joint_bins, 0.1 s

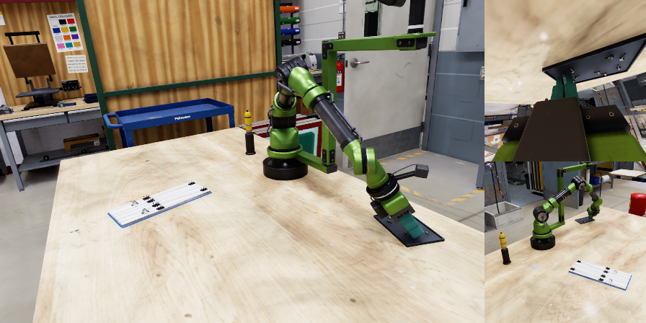R joints -62 52 25 84 10 44 79, -11 552 26, -49 29 -82, -50 -87 0, 6. Camera 621 1013 473, -38 -86 -33, -90 43 -8

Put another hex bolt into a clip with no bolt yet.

128 129 128 125 126 133 126 9
